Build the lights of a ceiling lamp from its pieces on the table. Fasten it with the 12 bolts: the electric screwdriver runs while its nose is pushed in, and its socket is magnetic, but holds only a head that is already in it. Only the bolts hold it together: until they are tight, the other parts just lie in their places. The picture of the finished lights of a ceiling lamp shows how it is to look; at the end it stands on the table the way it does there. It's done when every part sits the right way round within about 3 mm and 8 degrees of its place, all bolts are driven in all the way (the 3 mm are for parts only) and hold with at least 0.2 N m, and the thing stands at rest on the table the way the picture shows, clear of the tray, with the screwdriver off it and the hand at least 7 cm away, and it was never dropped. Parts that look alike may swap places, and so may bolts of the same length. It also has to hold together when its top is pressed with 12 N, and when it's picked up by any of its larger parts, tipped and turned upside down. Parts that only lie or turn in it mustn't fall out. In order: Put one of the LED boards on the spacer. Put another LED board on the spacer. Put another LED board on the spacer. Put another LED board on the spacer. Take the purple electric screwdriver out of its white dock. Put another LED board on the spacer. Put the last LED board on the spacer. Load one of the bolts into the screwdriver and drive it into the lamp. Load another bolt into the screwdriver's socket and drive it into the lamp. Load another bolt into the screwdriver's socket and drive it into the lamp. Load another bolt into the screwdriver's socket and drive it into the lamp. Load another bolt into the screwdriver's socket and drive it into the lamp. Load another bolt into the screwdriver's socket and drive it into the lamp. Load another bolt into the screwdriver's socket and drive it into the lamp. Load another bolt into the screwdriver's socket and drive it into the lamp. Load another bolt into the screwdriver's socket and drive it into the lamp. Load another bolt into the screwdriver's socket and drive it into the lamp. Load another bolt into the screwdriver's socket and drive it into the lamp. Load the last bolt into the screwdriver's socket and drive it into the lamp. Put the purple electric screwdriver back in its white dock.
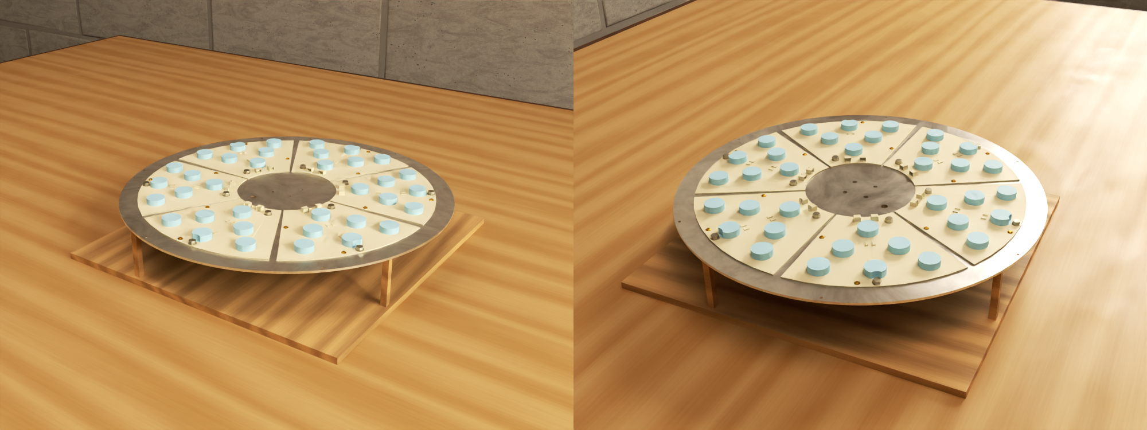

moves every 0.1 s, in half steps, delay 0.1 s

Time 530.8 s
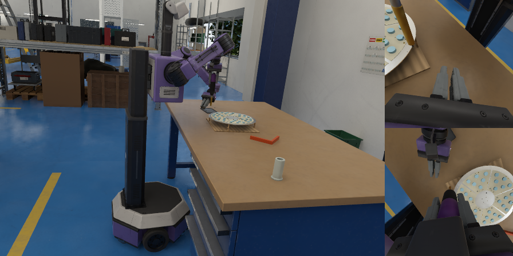C517 R541564737502598519599500489035e540499643 L525611750459562433415501553011e484524804

R640512519 L505510578534596465494
R632516519 L510510578529596461500
R604526515 L512508577523598457500
R571536512e516544523 L514508576518598455500e485476501
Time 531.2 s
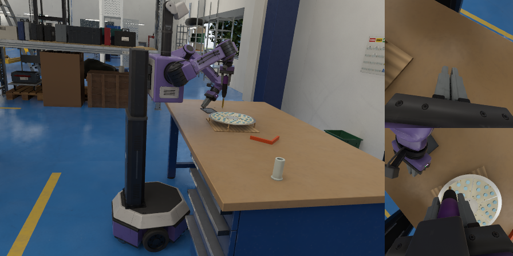C517 R564567741502598519599501489035e544508648 L526613763448581473456502590006e491518797

R537534506 L517506574512598453500
R515528504 L518506572507596452500
R503516501 L521504568503596452500e435504544
R498510501 L522504565496596453500
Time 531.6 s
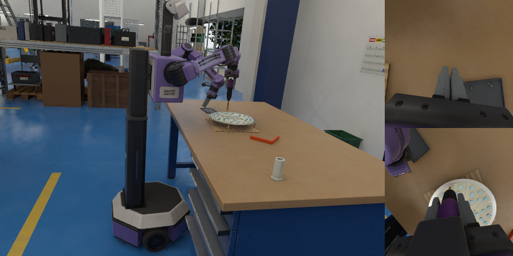C517 R569572742502598519599500489035e546512649 L528615775463593500505502600006e485516800

R497504499 L522504563490596454500
L522504561484596454500
L522514556479590459500
L518526549478582464500
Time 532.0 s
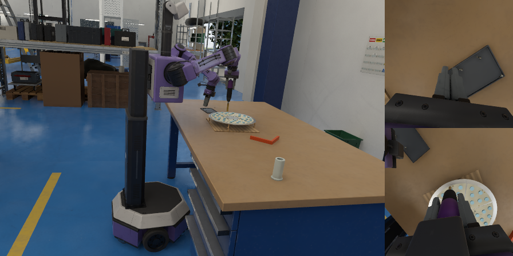C517 R568572742502598519599500489035e546513649 L532616784485599506547502588006e475519807

L513536534483562475500e437558531
L508538521490540485500
L504530509
hold
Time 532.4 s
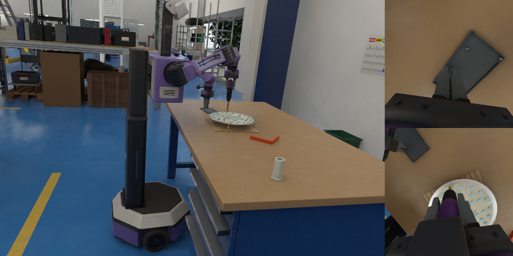C517 R568572742502598519599500489035e546513649 L534621789499600500572501569006e463528813

L502508499499502498500
hold
hold
hold
hold
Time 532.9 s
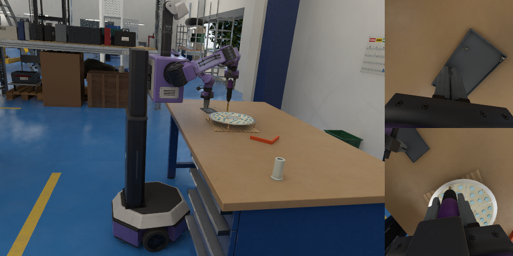C517 R568572741502598519599500489035e546513649 L534622789500600499574500568006e463529813

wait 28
R498498501 L498502501500500500494
R496498502 L498508501
L499516503
R495500503 L499520503
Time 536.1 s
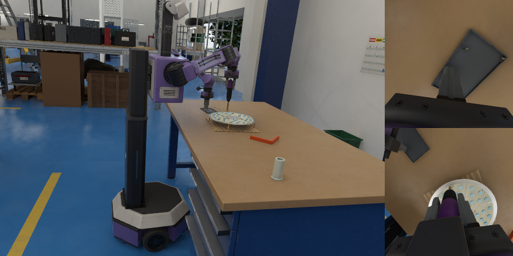C517 R568572742502598519599500489035e546513650 L534623789500600499574500568000e463529813

L499520503
L498514501
L502508504
R499498498 L506504508
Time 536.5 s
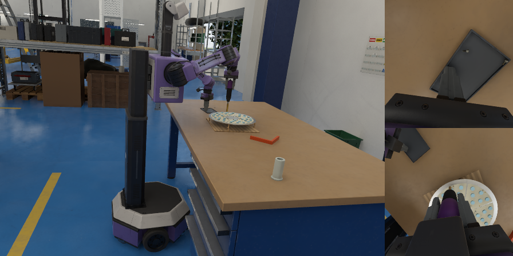C517 R568573742503598519599500489035e546513650 L534626790500600499574500568000e464530813

R502498499501500502500 L514504515
R502500499 L522504518
R502502499 L524502521
L523500520
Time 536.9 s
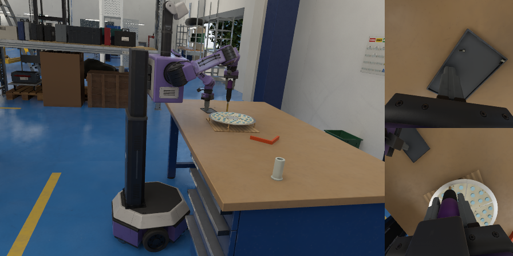C517 R568573742502598519599500489035e546513650 L536626791500600499574500568000e465530813

L518496518
R500498500 L511492513
L504488507
hold
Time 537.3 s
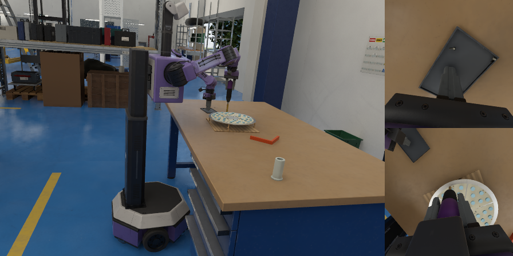C517 R568573742502598519599500489035e546513650 L539625794500600499574501568000e467529812

hold
hold
hold
hold
hold
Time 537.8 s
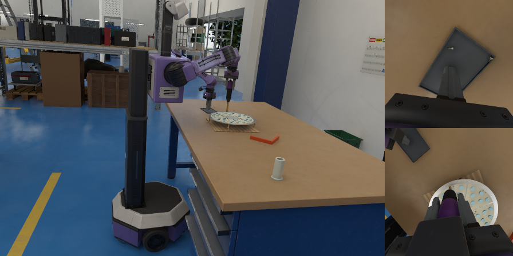C517 R568573742502598519599500489035e546513650 L539624795500600499574500568000e467529812

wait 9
L500496500
L502486499
R501498497 L501476497499506498514
L499468494496526497508
R501500497 L497466490493548495500e471508510
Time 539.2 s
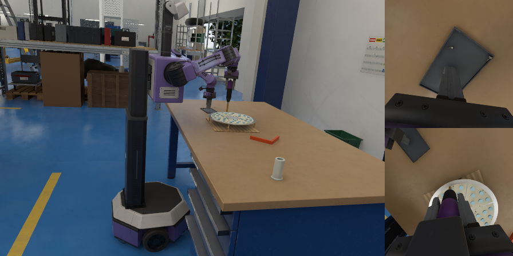C517 R568573742502598519599500489035e546513650 L539623794500600499574500567011e467529812

L497472486487572493500
R500500500 L498480483486586494500
L498490483483592493500
R500500500 L498498483482594496500
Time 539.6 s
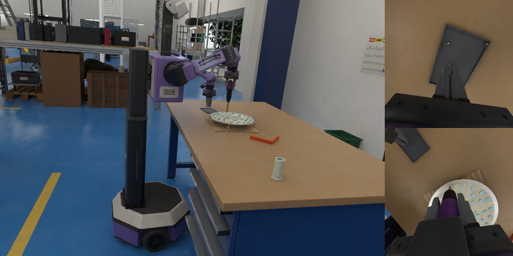C517 R568574742502598519599500489035e546513649 L539618793502600494590501543006e463530813

L496512484483588497500
L496522487486578498500e513522500
L496532488488554499500
L497532495493532499500
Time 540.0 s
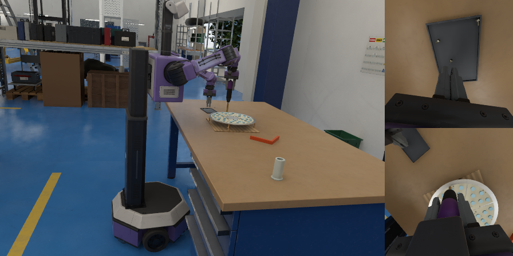C517 R568574742502598519599500489035e546513650 L538619790499599485600501497006e463532814

L498524496
hold
hold
hold
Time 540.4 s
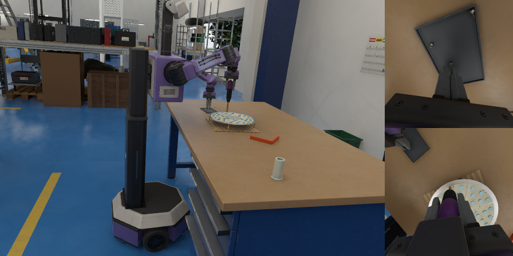C517 R568574742502598519599500489035e546513650 L538623790497598482599500484006e465534814

hold
hold
hold
hold
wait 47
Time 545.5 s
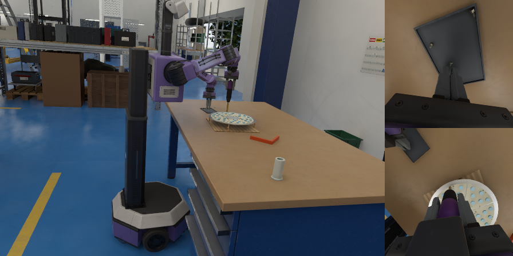C517 R568574742502598519599500489035e546513650 L538624790497598482599500484006e464534814

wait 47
L500506500500502500500
L499512498500506500500
L501516497500508500500
L501518497500508500500
L501516497
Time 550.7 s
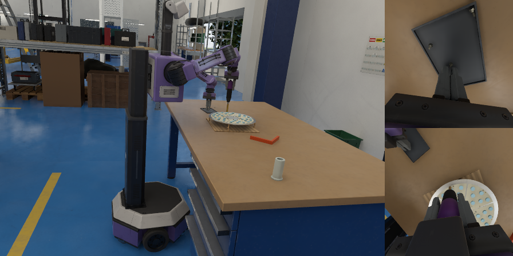C517 R568574742502598519599500489035e546513650 L538625789497598482598500480006e466535813

L500512500
L500508500
hold
hold
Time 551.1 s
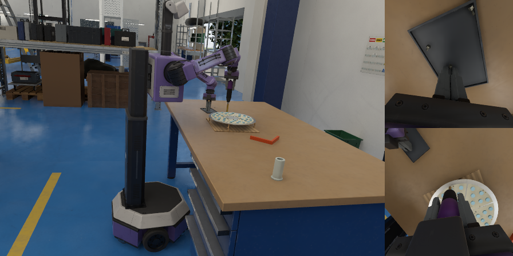C517 R568574742502598519599500489035e546513650 L538627789496598482598500479006e466535813

hold
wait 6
L500504500500500500494
hold
hold
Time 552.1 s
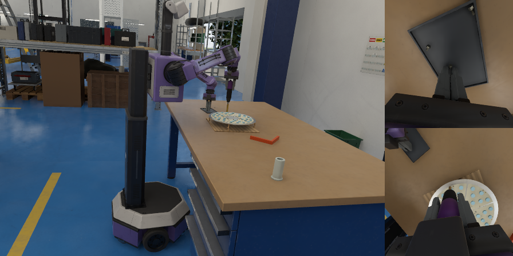C517 R568574742502598519599500489035e546513650 L538627789496598482598500479002e466535813

hold
hold
hold
hold
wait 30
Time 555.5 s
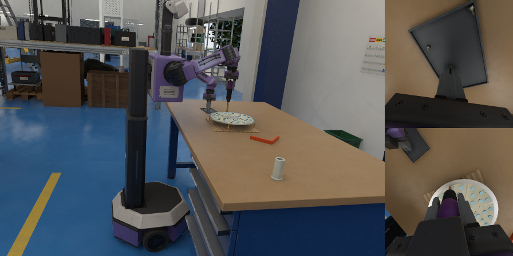C517 R568574742502598519599500489035e546513650 L538627789496598483598500479002e466535813

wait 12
R500502500
R500506500
R500510500
R501514502
R501516502
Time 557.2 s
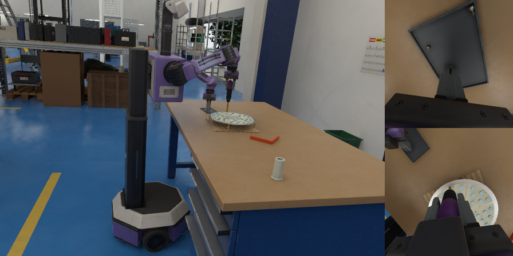C517 R568574742502598519599500489035e546513649 L538627789497598483598500479002e466535813

hold
hold
hold
hold
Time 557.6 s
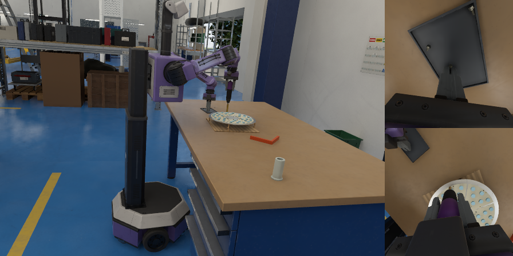C517 R568575742502598519599500489035e546513650 L538627789497598483598500479002e466535813

R502508499
hold
R502508499
hold
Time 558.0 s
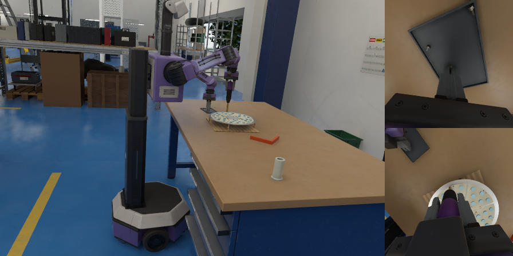C517 R568575741502598520599500489035e547513649 L538627789497598483598500479002e466535813

hold
hold
hold
hold
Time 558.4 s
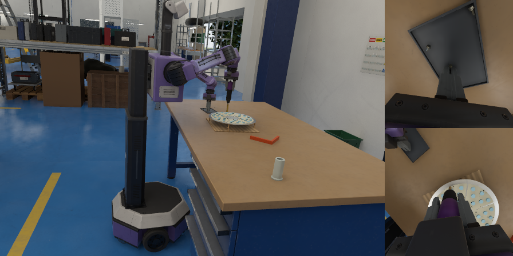C517 R568575741502598520599500489035e547513649 L538627789497598483598500479002e466535813

hold
R500508500
hold
R500510500
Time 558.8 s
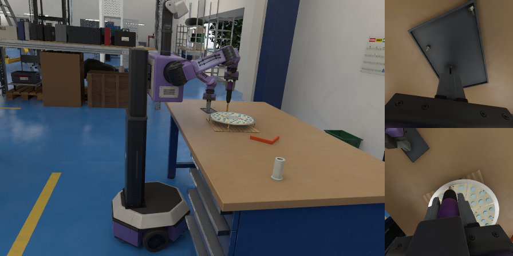C517 R568575741502598520599500489035e547513649 L538627789497598483598500479002e466535813

hold
R503508501
hold
hold
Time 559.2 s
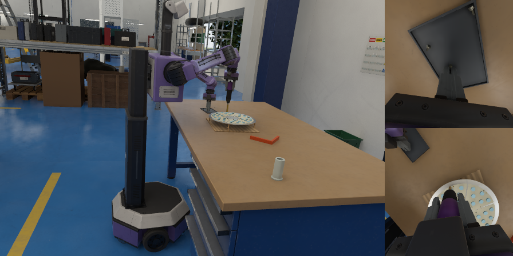C517 R568575741502598520599500489035e547513649 L538627789497598483598500479002e466535813

hold
hold
hold
hold
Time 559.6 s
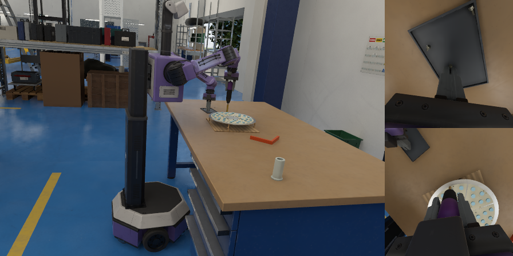C517 R568575741502598519599500490035e547513650 L538627789497598483598500479002e466535813

hold
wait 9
R501488502 L500498500
R502446504e490486503 L500488500
R496414496 L501468497503498501500
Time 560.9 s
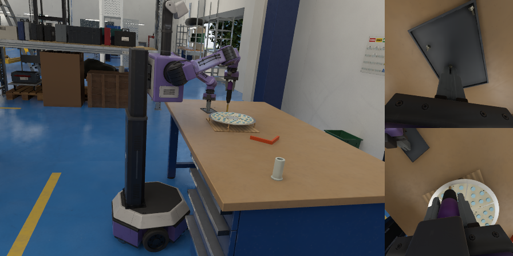C517 R568575741502598519599500489035e547513650 L538627789496598483598500479002e466535813

R484400481 L500438496504492500500
R462412456502498499500 L496424484511478499500
R436442431500496500500 L495432471521452498500
R421466414500494500500e498456403 L493454459534432501500
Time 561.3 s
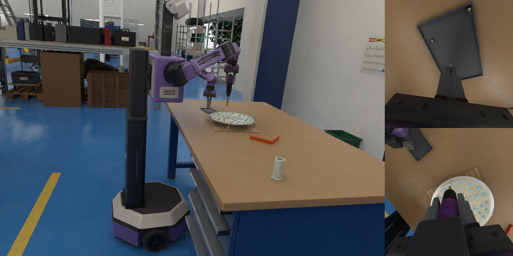C517 R564561737502598520599500489035e544506644 L538617788498599486599500488002e463532814

R413484407498494501500 L492476453542416504500
R421492414498494501500 L488488450544410507500
R437494433 L483494448544406512500e585438455
R457496454 L481498449542406517500
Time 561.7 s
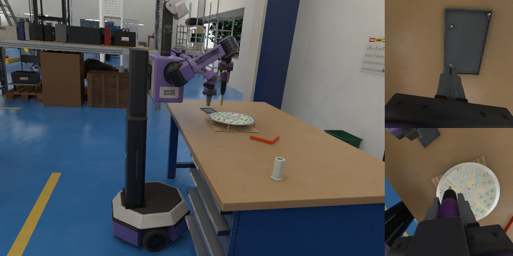C517 R554559726502598519600500492035e544502633 L537614782497600505597501526002e467526811

L479500450540406522500
R487498488 L480498447538406526500e613448414
L478496444533406530500
L476492438529406535500
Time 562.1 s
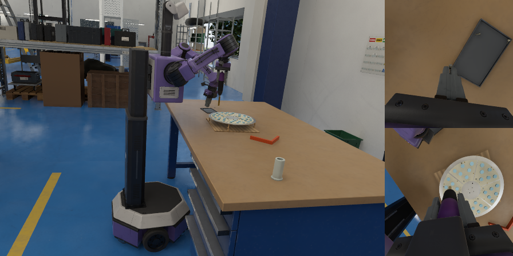C517 R550559722501598519600500493035e543500627 L534614774480596520573501569002e483517802

L474492435524406539500e587486414
L474490430521406541500
L478492428515406544500
L480492425509406545500e554524451
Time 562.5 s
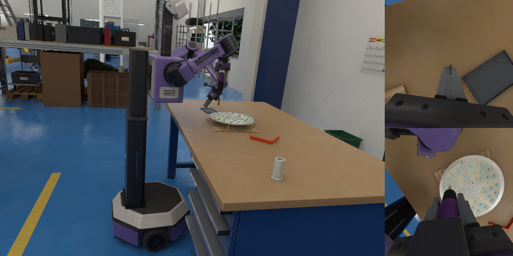C517 R550559721501598519600500493035e543500627 L529613764452587515532501595002e497513788

L484492423503406546500
L485492420496406545500
L486492418491406545500
L487490417486406543500e500540522
